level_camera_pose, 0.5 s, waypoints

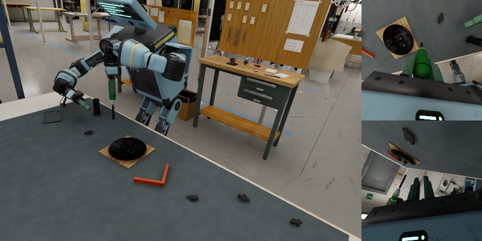R -477 594 1182, 83 44 -34, 0 60 80, 12. L -300 418 1060, 0 100 1, -38 -1 93, 33. Base. Camera 1466, 4 47 88, 100 -10 0
R381648545583544466500560580012 L425604515500600501462499593033 B500500500

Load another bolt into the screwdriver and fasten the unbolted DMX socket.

R363651554569568475436574523012 L443608494500600501462499593000
